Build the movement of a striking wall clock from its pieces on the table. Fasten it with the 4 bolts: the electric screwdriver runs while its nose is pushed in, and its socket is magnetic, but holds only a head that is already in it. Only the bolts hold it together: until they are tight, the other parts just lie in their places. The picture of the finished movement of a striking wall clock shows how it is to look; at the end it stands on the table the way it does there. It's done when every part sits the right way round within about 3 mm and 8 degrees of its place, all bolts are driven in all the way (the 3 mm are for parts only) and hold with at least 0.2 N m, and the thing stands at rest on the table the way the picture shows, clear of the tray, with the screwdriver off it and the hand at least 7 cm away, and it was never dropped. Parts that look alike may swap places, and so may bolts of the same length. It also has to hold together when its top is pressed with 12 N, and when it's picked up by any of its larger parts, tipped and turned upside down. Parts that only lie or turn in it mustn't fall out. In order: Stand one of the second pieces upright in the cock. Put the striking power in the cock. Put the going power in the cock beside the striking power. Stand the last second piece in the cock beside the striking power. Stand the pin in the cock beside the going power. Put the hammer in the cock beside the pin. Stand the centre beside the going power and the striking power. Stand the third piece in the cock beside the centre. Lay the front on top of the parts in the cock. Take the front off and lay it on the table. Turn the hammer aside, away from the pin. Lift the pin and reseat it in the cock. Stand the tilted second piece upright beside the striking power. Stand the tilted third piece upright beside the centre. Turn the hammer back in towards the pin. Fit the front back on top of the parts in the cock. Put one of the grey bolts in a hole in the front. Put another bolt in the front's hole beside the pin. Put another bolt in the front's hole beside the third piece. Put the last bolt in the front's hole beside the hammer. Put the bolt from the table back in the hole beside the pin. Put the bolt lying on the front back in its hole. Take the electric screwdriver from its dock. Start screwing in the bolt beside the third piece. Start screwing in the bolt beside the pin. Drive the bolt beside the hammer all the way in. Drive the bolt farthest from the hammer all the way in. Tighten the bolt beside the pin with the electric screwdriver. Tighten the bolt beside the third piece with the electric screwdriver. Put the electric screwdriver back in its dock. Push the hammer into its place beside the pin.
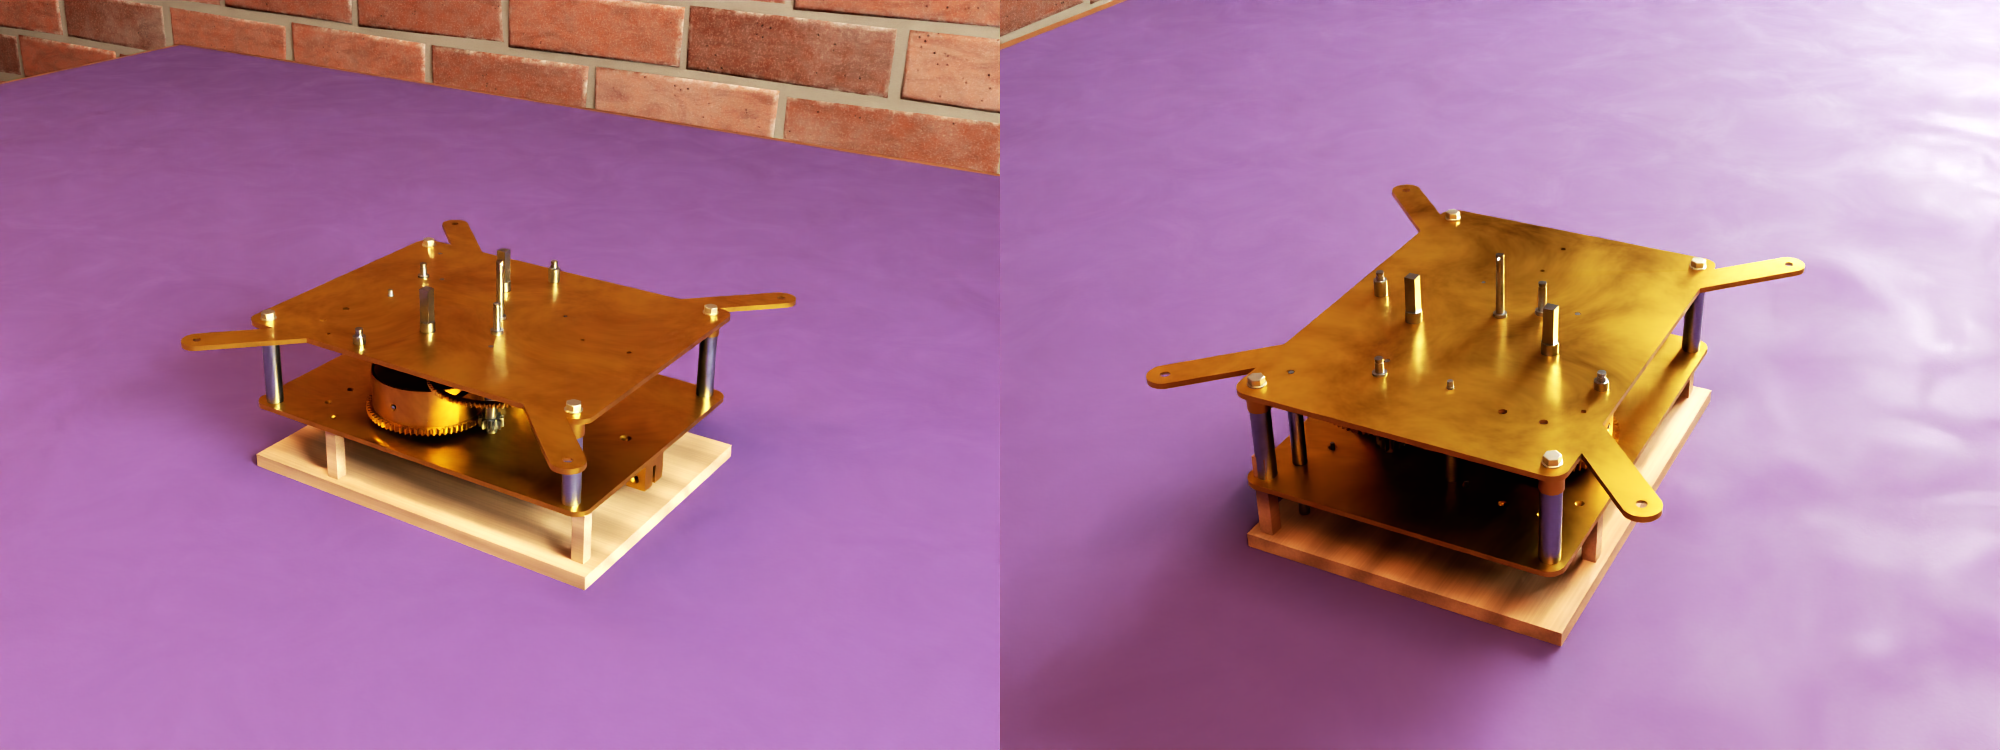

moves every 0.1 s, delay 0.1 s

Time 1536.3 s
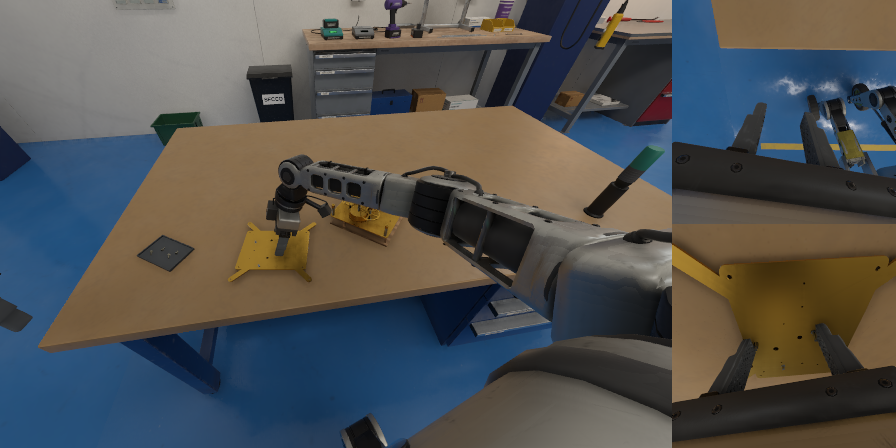C545 R462624356468594494519500402070e540561320 L392580283500600500600500495040e375538214 E475545

R500499500
hold
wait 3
R500500500500500500518
hold
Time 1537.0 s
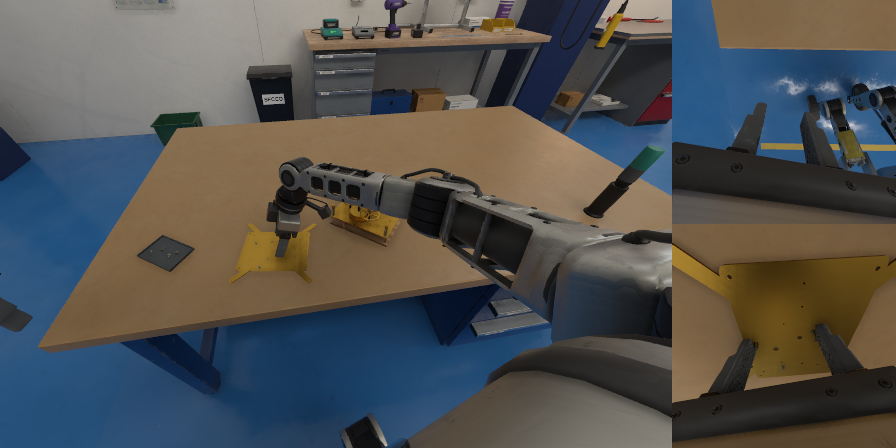C545 R462625356468594494519500402070e540562320 L392580283500600500600500495040e375538214 E475545

hold
hold
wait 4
R500499500
R500493500
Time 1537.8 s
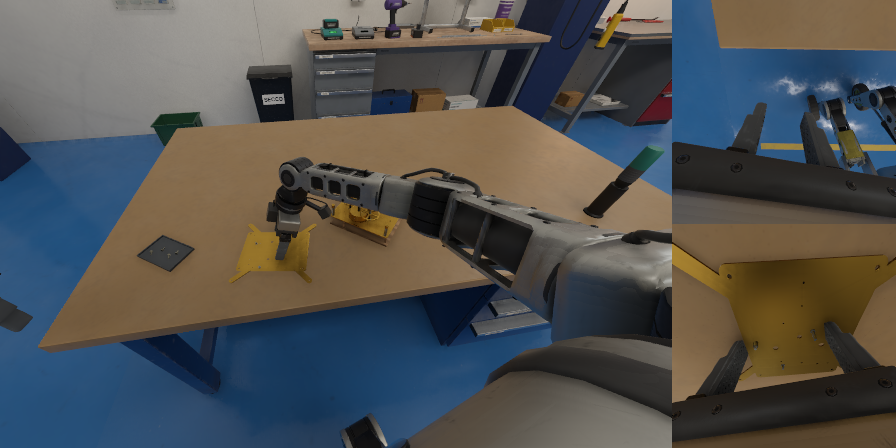C545 R462625356468594494519500402088e539562320 L392580283500600500600500495040e375538214 E475545

R500485500
R500477500
R502474500
R502474500
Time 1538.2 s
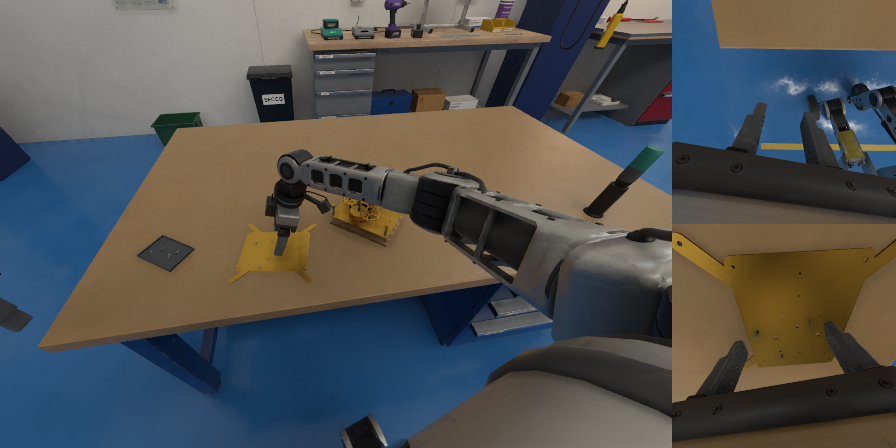C545 R462619356468594494519500402088e541560321 L392580283500600500600500495040e375538214 E475545

R500477501e504488506
R500486501 Le500498500
R500495500
hold
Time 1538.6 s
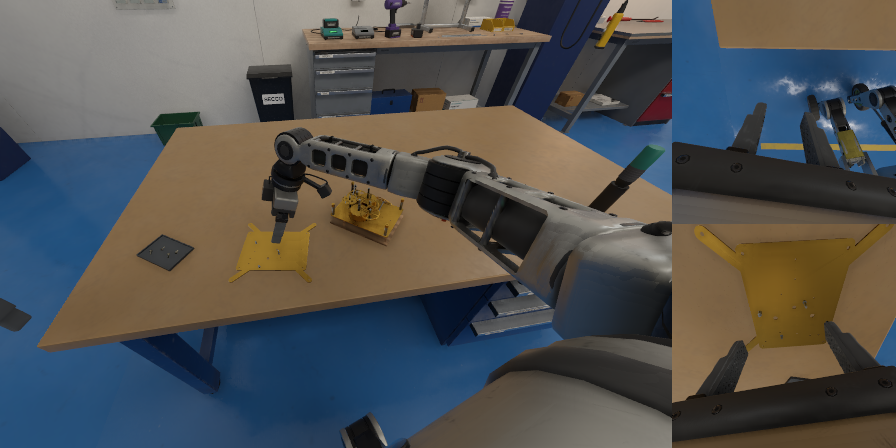C545 R463610356468594494519500402088e543555323 L392580283500600500600500495040e375538214 E475545

hold
hold
hold
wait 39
R501500501500500500505
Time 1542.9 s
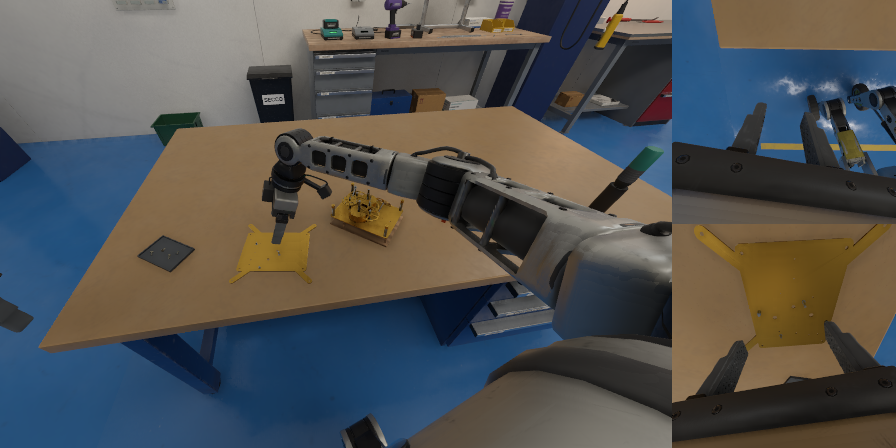C545 R463610356468594494519500402088e543555323 L392580283500600500600500495040e375538214 E475545

R512497505500501498500
R526494511500503495500
R537490518500504493500
R543488522500504492503
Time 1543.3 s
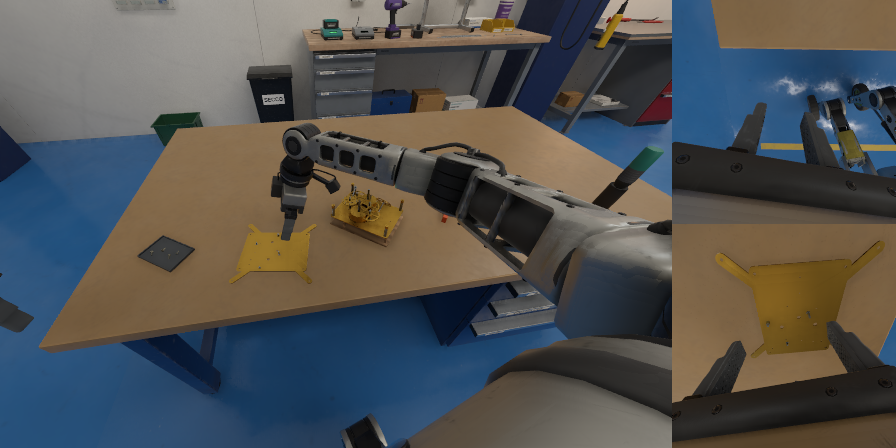C545 R470608359472596495516499401093e546554324 L392580283500600500600500495040e375538214 E475545

R546487523500505492500
R547486522501505492503
R547486523501505492500
R545487524501505492504
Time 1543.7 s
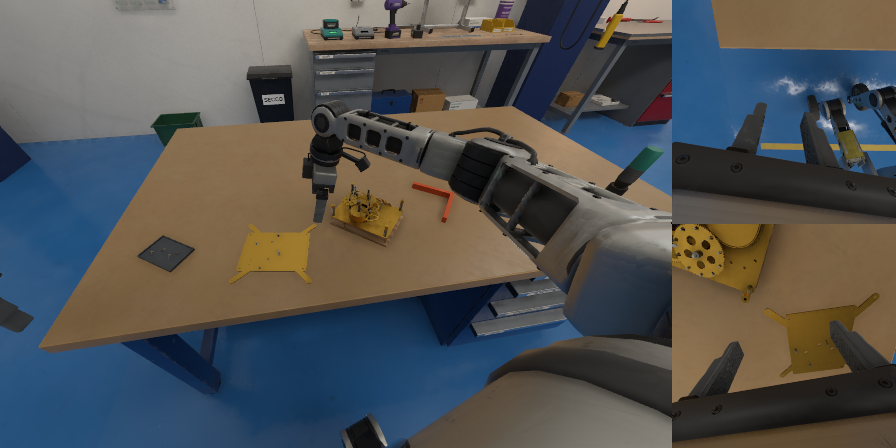C545 R490602369483599497509499400099e554549325 L392580283500600500600500495040e375538214 E475545

R545489525501505491500
R547490525501505491500
R543492523501504493500e508487502
R536494519501503494500
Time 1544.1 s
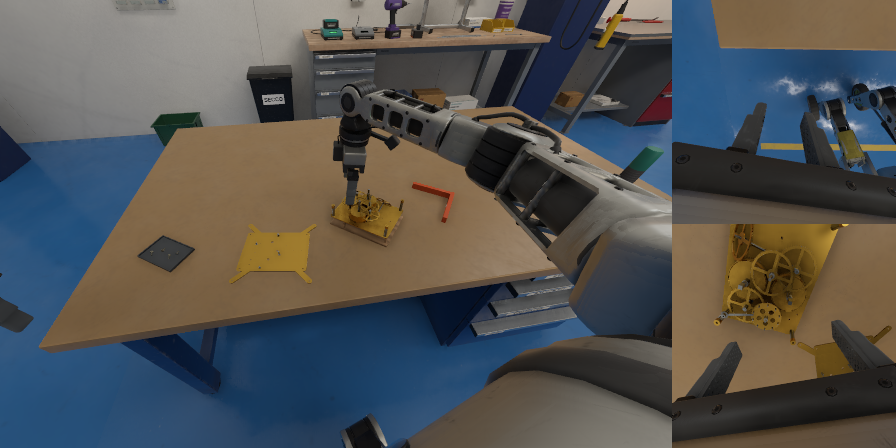C545 R511597380495600499501499400103e560545326 L392580283500600500600500495040e375538214 E475545

R521496512501502496500
R508498504500501498505
hold
R499500500500500500497
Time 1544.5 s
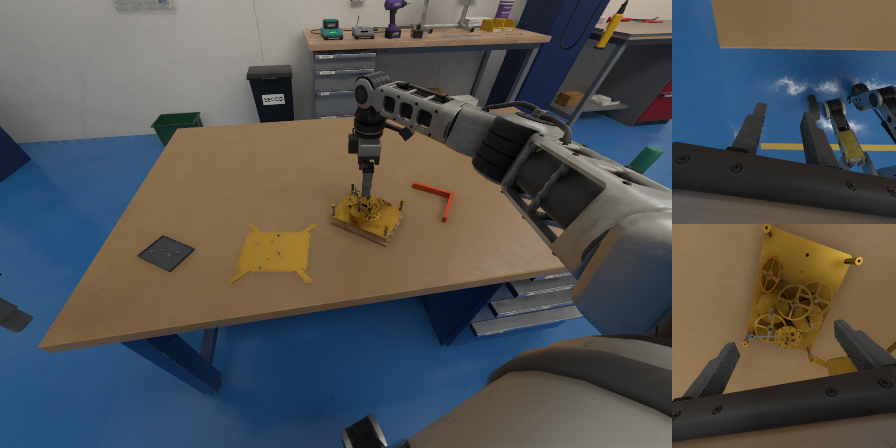C545 R518596384500600500499500400108e561541326 L392580283500600500600500495040e375538214 E475545

hold
hold
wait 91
L500499500
hold
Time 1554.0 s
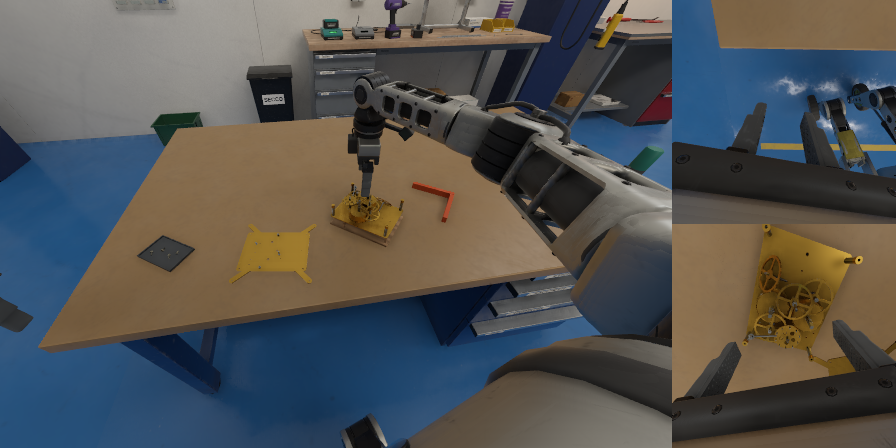C545 R518596384500600500499500400106e561541326 L392580283500600500600500495040e375538214 E475545

Re502506501 Le500506501
L500501500
Re502507501 Le500508502
hold
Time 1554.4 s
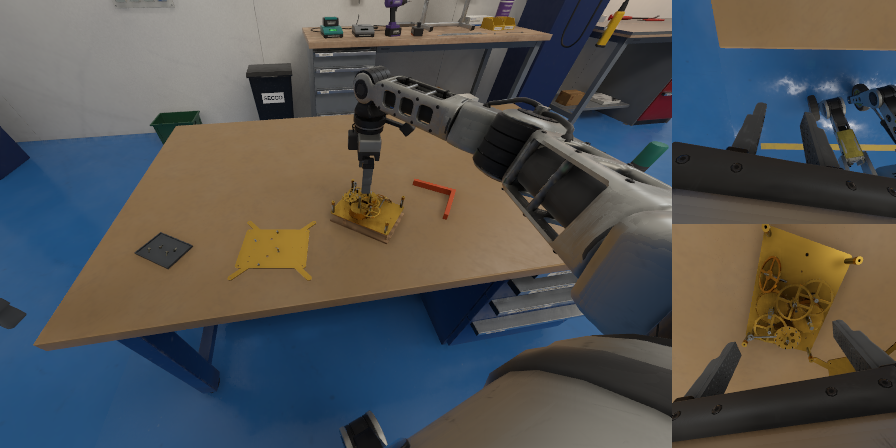C545 R518593384500600500499500400106e561540326 L392577283500600500600500495040e375537214 E475545

hold
hold
hold
R500501500
hold
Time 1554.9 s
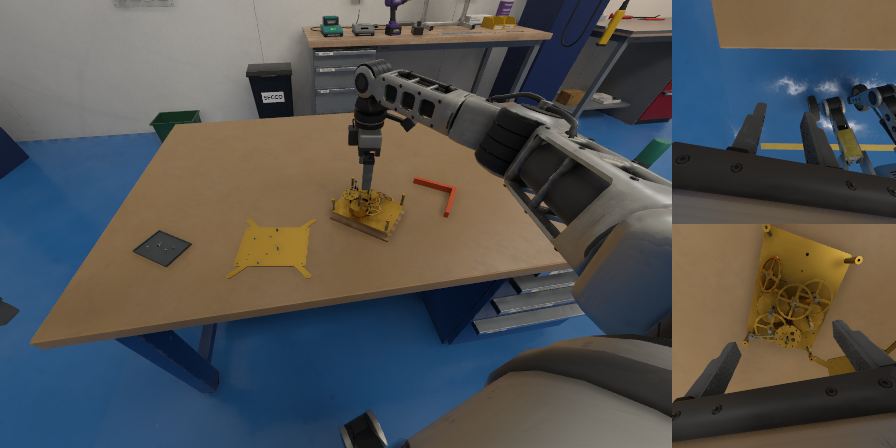C545 R518591384500600500499500400106e561539326 L392575283500600500600500495040e375536215 E475545

hold
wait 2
R500492499
R500481499
R500477500
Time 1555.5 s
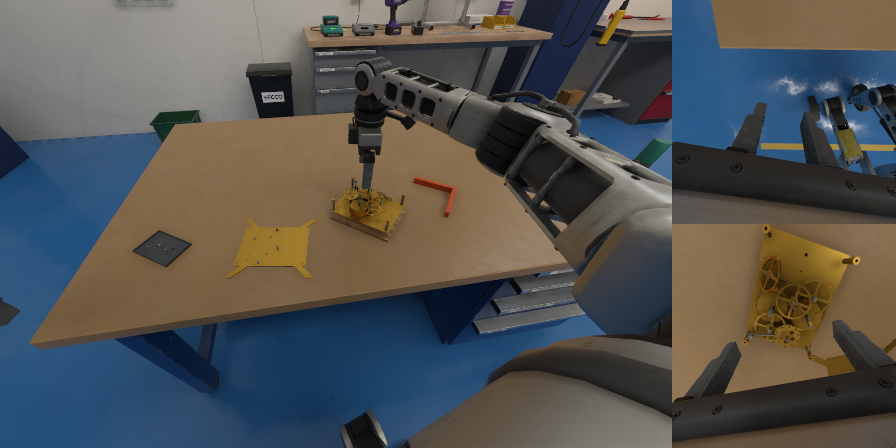C545 R518589384500600500499500400106e561539326 L392575283500600500600500495040e375536215 E475545

R500479501
R500487501
R500495500
hold
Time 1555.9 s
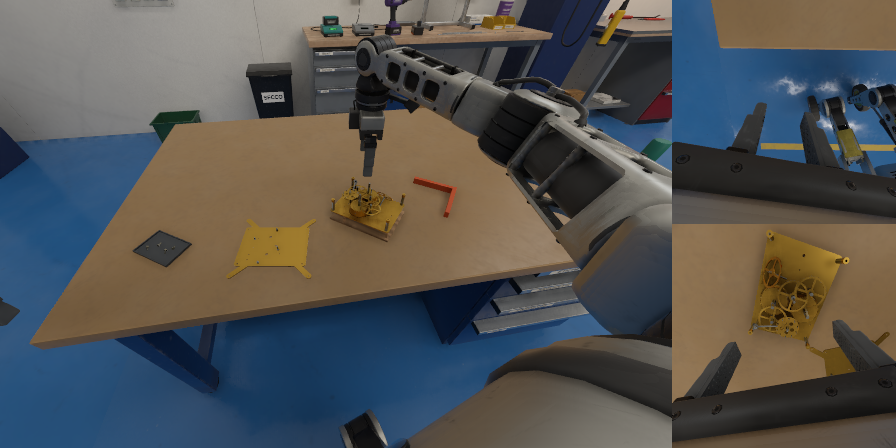C545 R518581384500600500499500400106e561535327 L392575283500600500600500495040e375536215 E475545

hold
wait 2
R502500500 L501500501 B503500495
R509500499500501500500 L503500506500502500500 B509500483
R520501499500504500500 L508500514500504500500 B517500469
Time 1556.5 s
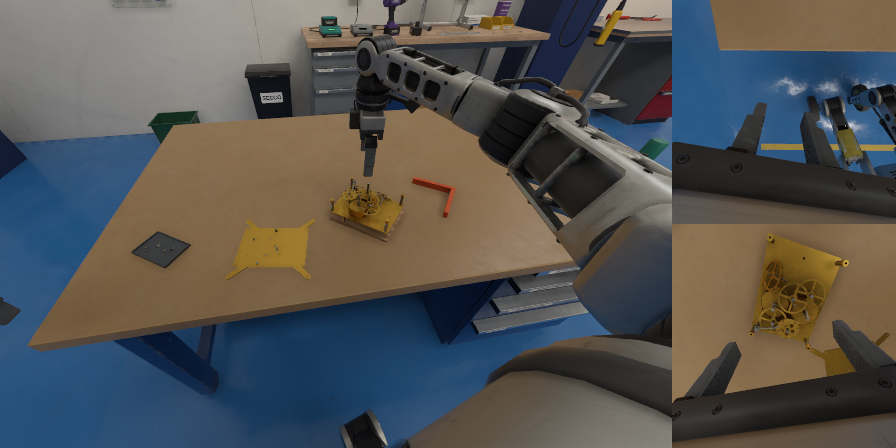C545 R519581384500600500499500400106e561535327 L392575283500600500600500495040e376536214 E475545

R528502498500505500500 L512500520500505500500 B525499456
R531501496500505500500 L513500522500505500500 B531498445
R529500496500505500500 L512501520499505500500 B535498437
R525501496499505500500 L511500516500505500500 B539498431
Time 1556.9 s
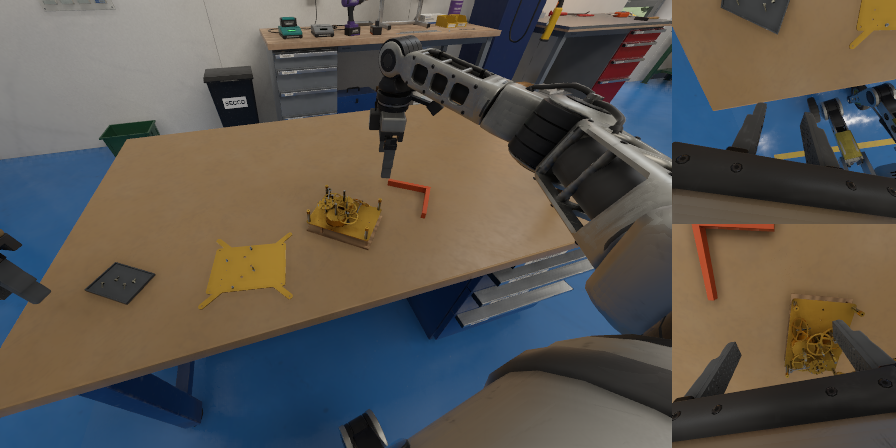C545 R531581383500600501491501400106e569536324 L397575291500600500599500487040e378537218 E475545

R518500496499504500500 L508500512500504500500 B541497427
R513500497 L506500509 B541497426
R507500499500501500500 L504500505 B539497429
R500500500 L500500499 B536498435
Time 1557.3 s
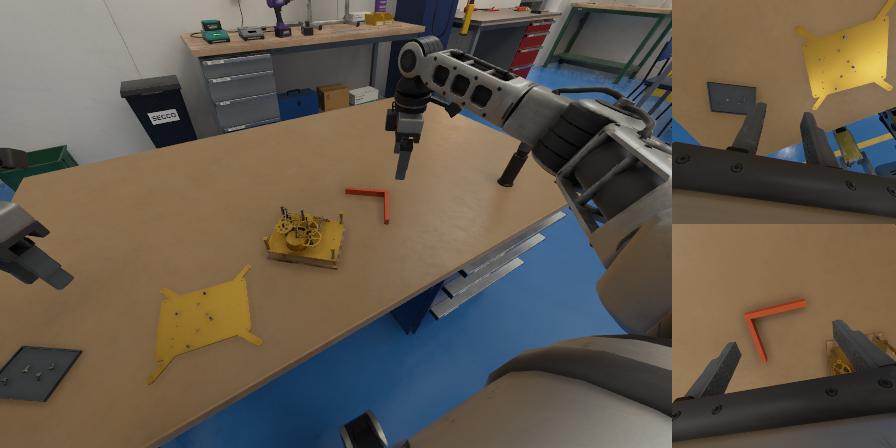C545 R538581381500600500487500401106e576536322 L401575296500600499599500483040e379537224 E475545

R492500501500499500500 L496500494501499500500 B531498442
R485499503500497500500e489496505 L494500490501498500500 B526499452
R480499504500496500500 L492499486500496500500e496498485 B520499464
R475499504500495500500e479498507 L488499483500495500500 B513500477
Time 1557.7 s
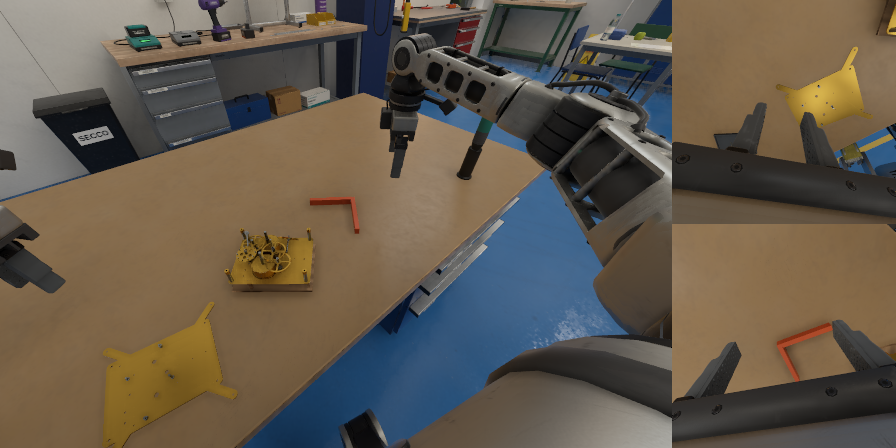C545 R534580382500600500489500401106e575534323 L399574293500600500599500485040e378536224 E475545

R470499504500494500500 L487499480501495500500
R469501503500495500500 L487501478500495500500e495497476
R473498502501496500500 L489499482500495500500
R485500502501497500500 L495500489
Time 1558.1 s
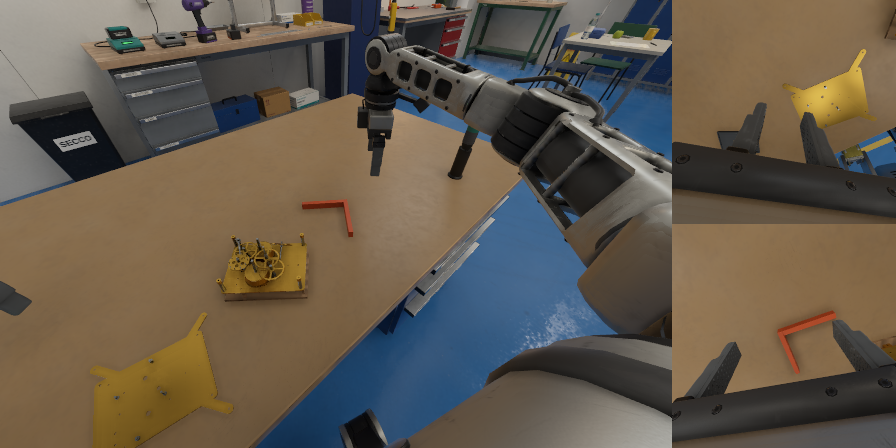C545 R521581384500600500497500400106e565535326 L393575285500600500600500493040e376536218 E475545

L498501496
R499500501
hold
hold
hold
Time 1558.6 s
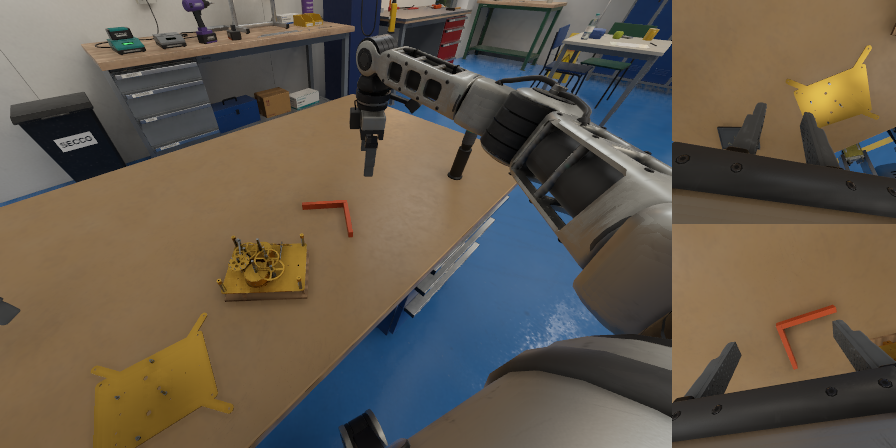C545 R519581384500600500499500400106e562535327 L392575283500600500600500494040e375536215 E475545

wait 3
L502501502500502500503
L508502509500508500500
L514504515500513500494
L517506518500516500500
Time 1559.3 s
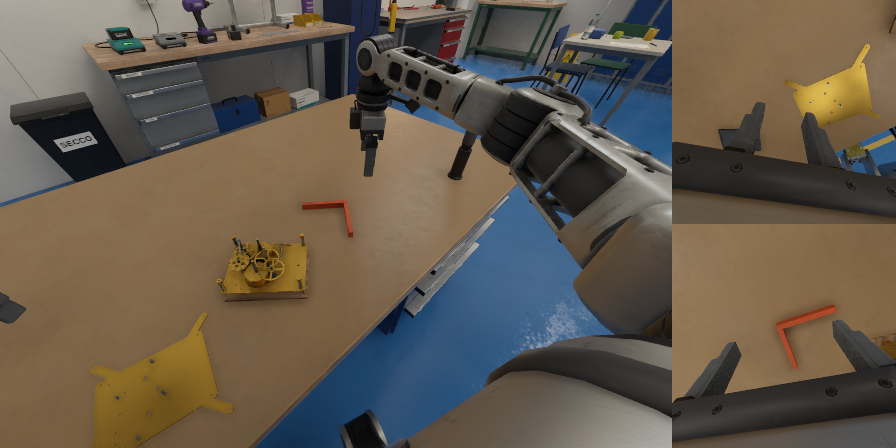C545 R519581384500600500499500400106e562535327 L394576285500600500599500489043e376536217 E475545

L519506518500517500493
L520506519501518501500
L520506520501518501500
L519506520500518500500
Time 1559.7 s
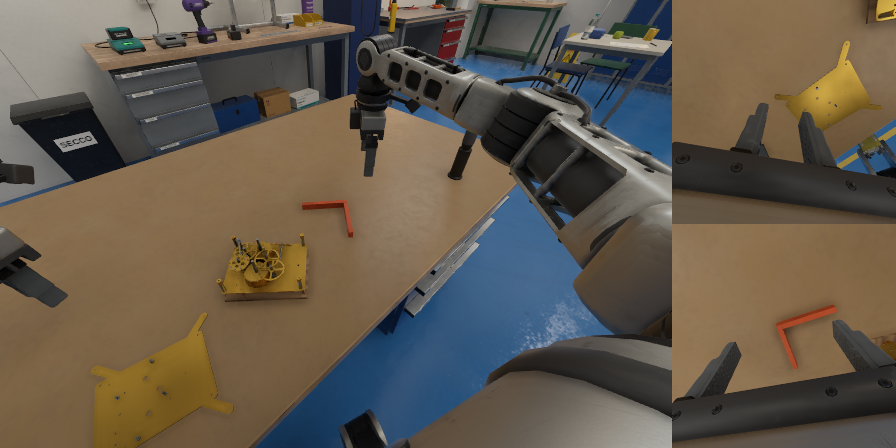C545 R519581384500600500499500400106e562535327 L402578293499600500593501464036e378538226 E475545

L518505520500518500497
L517504519500518500507
L517504518501518500500
L517505519501518501500
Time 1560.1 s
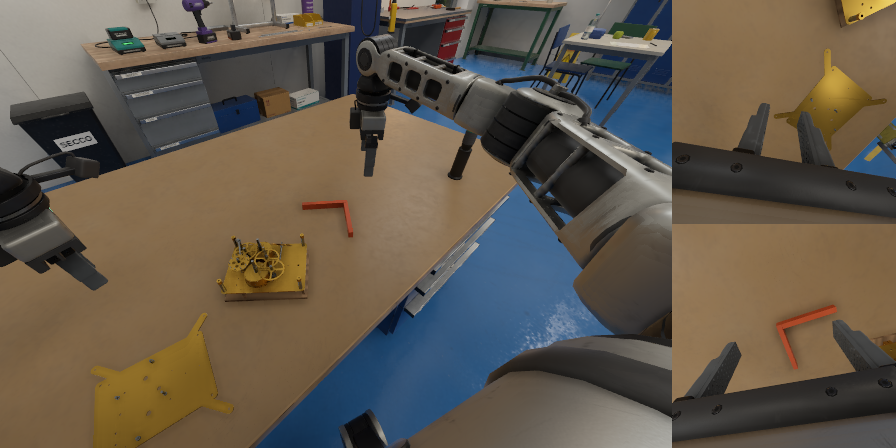C545 R519581384500600500499500400106e562535327 L410580302499600500580501440033e382540237 E475545

L518505519500517501497
L518505519500517500507
L517506518501518500500
L518506518501518501500
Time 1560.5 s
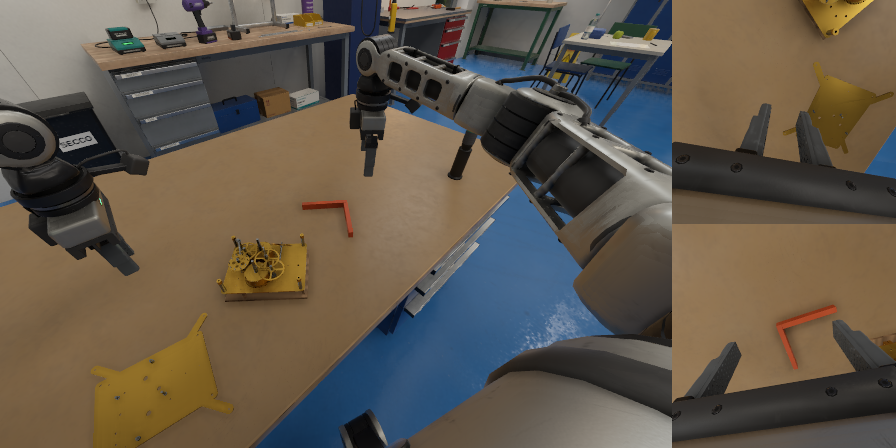C545 R519581384500600500499500400106e562535327 L417583310499600501561501421030e387540246 E475545

L519505519500518501497e514497519
L519504519500518500500
L518505519501517500500
L519507518500517501500
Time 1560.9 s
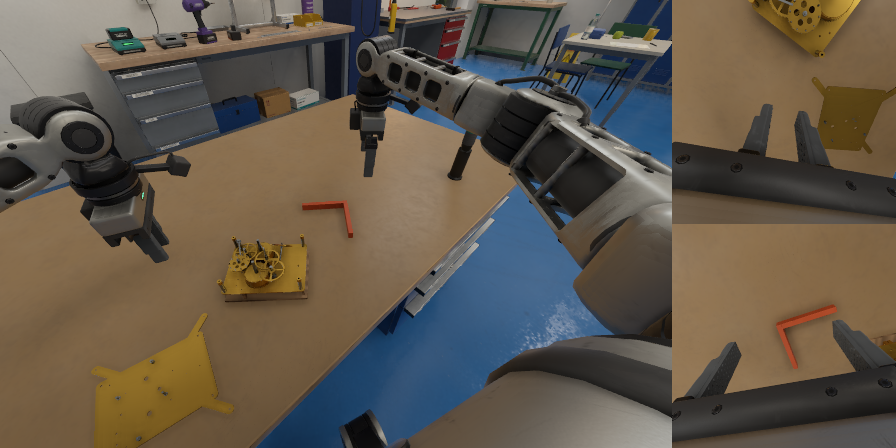C545 R519582384500600500499500400106e562535327 L425585318499600501537502407027e393540254 E475545

L520506519500518501497
L519506520501518500507
L517507519501518500500
L517507518500518501500
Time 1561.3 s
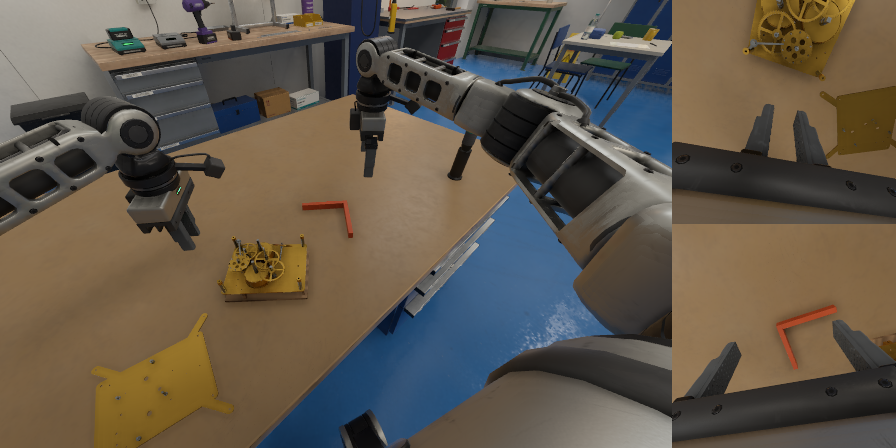C545 R519582384500600500499500400106e562535327 L434588327498600502511502401024e401541262 E475545

L518507518500518501497
L518506519500517501500
L517506519501517501500
L516505518501516500500
